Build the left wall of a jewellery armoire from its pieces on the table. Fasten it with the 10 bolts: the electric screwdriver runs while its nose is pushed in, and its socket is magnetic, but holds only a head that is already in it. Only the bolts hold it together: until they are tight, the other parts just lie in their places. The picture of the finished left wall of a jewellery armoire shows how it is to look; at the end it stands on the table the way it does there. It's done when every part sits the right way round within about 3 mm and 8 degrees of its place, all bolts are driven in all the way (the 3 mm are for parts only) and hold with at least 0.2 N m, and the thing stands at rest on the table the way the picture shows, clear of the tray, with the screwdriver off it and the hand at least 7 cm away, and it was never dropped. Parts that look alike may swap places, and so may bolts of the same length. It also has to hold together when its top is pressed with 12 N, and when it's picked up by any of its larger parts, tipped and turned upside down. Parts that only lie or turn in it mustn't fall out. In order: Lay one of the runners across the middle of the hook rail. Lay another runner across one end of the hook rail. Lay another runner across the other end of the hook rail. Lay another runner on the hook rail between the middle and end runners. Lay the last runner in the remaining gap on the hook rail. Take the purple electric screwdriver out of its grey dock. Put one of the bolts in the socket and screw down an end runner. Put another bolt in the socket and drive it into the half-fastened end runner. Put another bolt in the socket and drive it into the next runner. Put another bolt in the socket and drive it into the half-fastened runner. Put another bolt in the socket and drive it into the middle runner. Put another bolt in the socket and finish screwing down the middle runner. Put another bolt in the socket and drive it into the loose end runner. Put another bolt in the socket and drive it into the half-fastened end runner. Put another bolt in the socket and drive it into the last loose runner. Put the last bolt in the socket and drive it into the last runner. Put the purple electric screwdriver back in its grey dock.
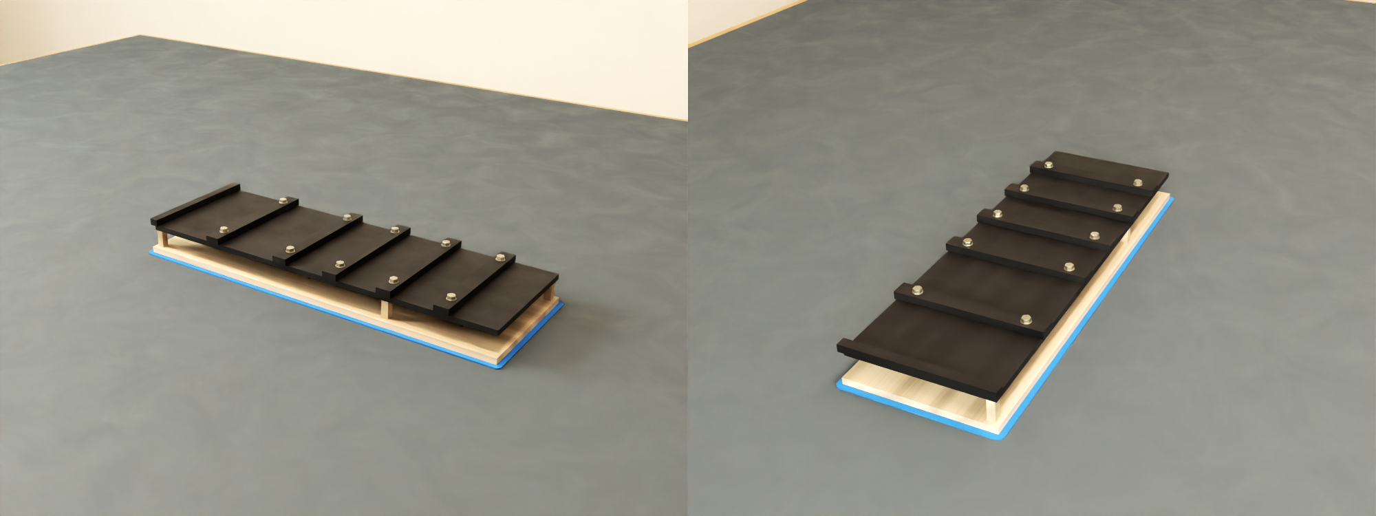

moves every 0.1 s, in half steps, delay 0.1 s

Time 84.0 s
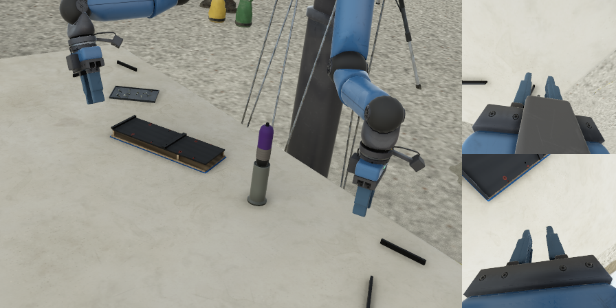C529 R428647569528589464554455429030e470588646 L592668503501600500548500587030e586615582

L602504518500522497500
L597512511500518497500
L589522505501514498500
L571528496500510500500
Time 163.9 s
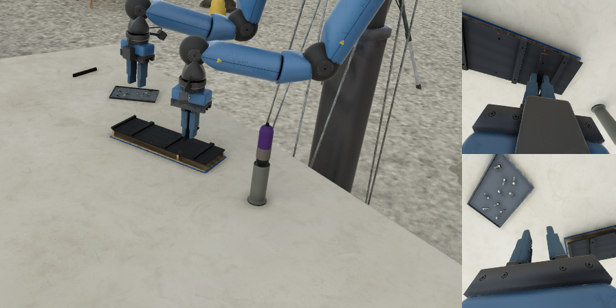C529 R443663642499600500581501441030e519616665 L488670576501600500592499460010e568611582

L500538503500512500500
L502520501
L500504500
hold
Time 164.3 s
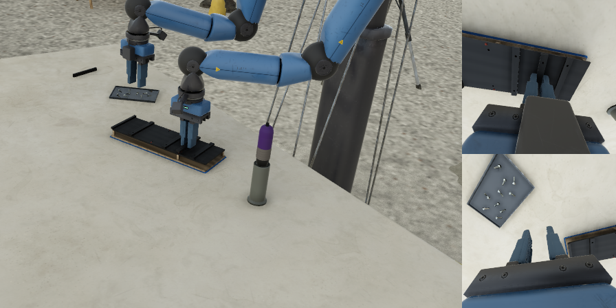C529 R443663642499600500581501441030e519616665 L488676577501600499587499451010e567611582

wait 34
L500502503500502500500
L500504503
L500506503
L500506500
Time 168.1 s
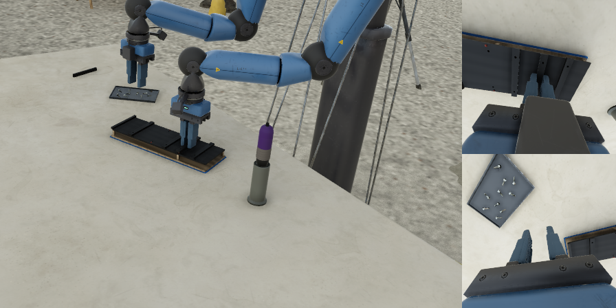C529 R443663642499600500581501441030e519616665 L488677577501600499587499451010e567611582

hold
L498502499
hold
L499502502
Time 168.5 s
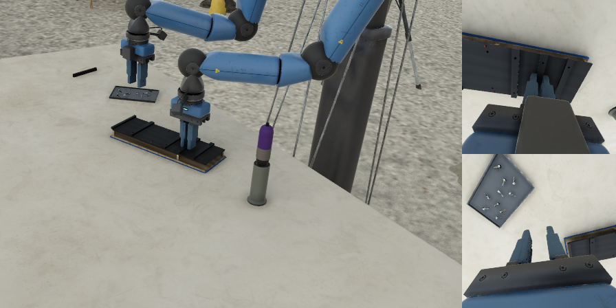C529 R443663642499600500581501441030e519616665 L488677577501600500587499451010e567611582

hold
L502502501
hold
L500504500
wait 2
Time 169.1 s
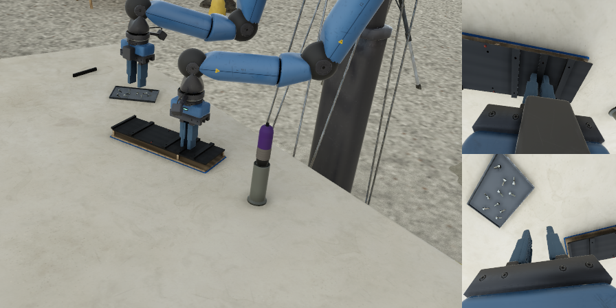C529 R443663642499600500581501441030e519616665 L488677577501600499587499451010e567611582

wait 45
L500504500500500500514
L500504500500500500512
hold
hold
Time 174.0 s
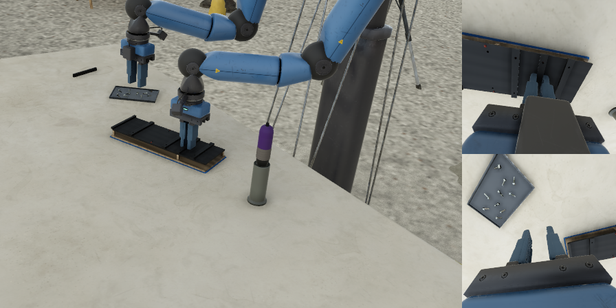C529 R443663642499600500581501441030e519616665 L488677577501600499587499451017e567611582

L498496503
L498474503
L497454500500490500508
L491444498497466498500
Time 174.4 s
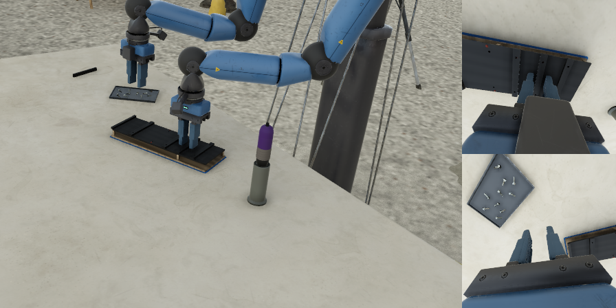C529 R443663642499600500581501441030e519616665 L487675578501600500587499451022e567611582

L484450498498446493500
L481470495499434492500
L480488493499428489500
L481494495500428487500
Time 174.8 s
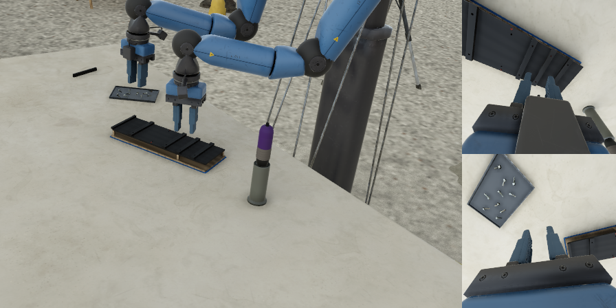C529 R443662642499600500581501441030e519616665 L485665577504600499599496485030e562609582

L480492497503428487500
L481492495505430486500
L481492495505430486500
L480494500508430486500
